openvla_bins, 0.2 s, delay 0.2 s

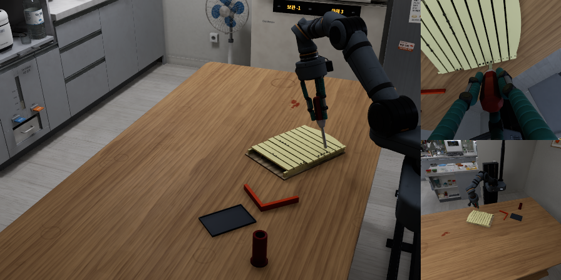R 386 -87 1733, 23 95 22, 45 -30 84, 32. Base. Camera 945, -2 -87 -49

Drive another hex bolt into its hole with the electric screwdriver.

105 127 130 146 122 137 39 128 128 128
